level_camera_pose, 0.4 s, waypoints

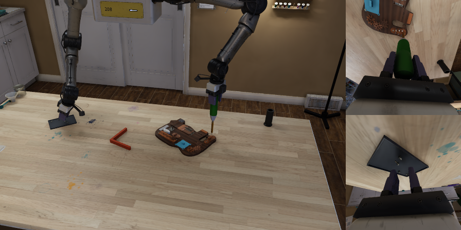R -625 969 1524, -41 91 9, -20 1 -98, 26. L 204 777 1364, -1 100 0, 64 0 77, 37. Base. Camera 1780, 0 53 85, 100 0 0
R344742631459591509480501402026 L551694591499600500564500577037 B500500500

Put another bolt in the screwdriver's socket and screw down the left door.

R343745631458591505490501400008 L552695591499600500564500577000
